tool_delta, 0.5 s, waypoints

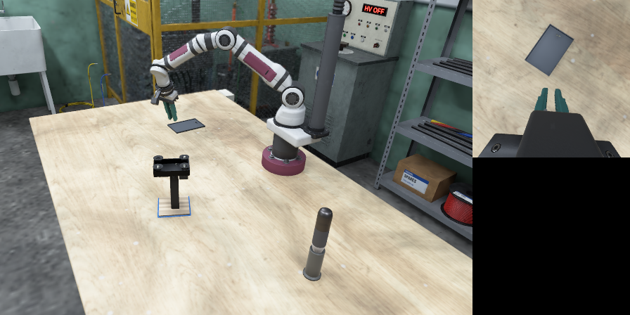R -232 629 1389, 12 94 32, 90 4 -43, 14. Camera 728, 3 50 86, 100 -6 0

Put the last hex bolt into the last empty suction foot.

R562490546488487579500
